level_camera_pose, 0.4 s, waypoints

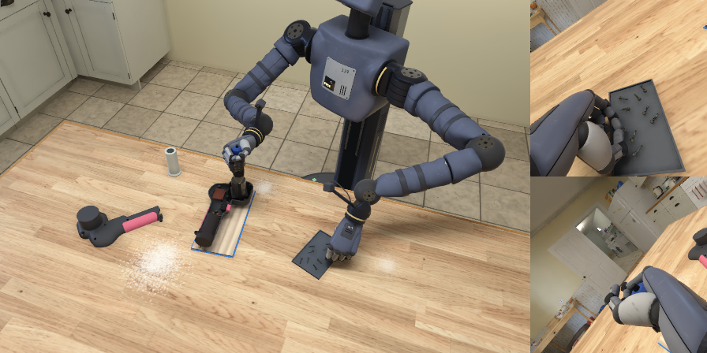R -61 774 818, 24 4 -97, -97 -8 -24, 0, tips 37 65 102, 20 39 69, 5 37 69, -9 33 68, -22 31 67. L 196 1003 700, -15 98 14, 41 -6 91, 0, tips 18 -38 106, 20 -51 107, 7 -43 71, -10 -40 63, -21 -39 57. Base. Camera 1016, 0 70 71, 100 0 0
R485694455524504403403492476000t500500500i500500500m500500500r500500500l500500500 L549751425485598514541494591000t500500500i500500500m500500500r500500500l500500500 B500500500

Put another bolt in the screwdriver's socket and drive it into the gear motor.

R484695455524503403403494476000t497509495i500507483m500507483r500507479l500507478 L549748425486598513541494591000t501492497i501507496m500500497r500499498l500500497
